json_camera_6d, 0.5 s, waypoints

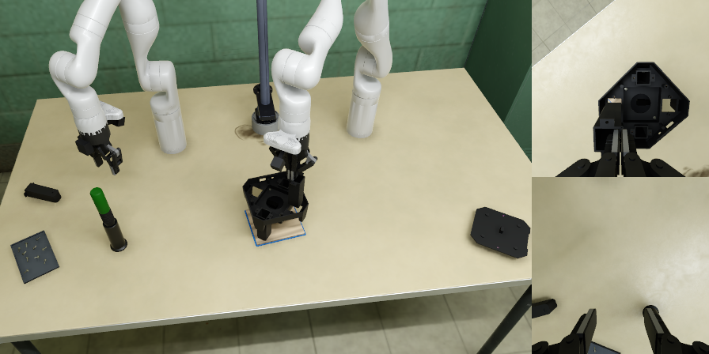R -444 -36 1312, 1 68 73, 85 37 -36, 56. L 68 -15 1213, 1 68 73, -87 -35 34, 2. Camera 1121, -1 -68 -73
{"right": {"position": [-0.444, -0.036, 1.312], "rotation": [0.519, -0.626, 0.582, 0.855, 0.375, -0.359], "gripper": 0.056}, "left": {"position": [0.068, -0.015, 1.213], "rotation": [-0.485, 0.645, -0.591, -0.875, -0.347, 0.338], "gripper": 0.002}}

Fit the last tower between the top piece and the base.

{"right": {"position": [-0.507, -0.040, 1.359], "rotation": [-0.056, -0.727, 0.685, 0.998, -0.049, 0.031], "gripper": 0.056}, "left": {"position": [0.068, -0.015, 1.213], "rotation": [-0.484, 0.644, -0.592, -0.875, -0.347, 0.339], "gripper": 0.000}}
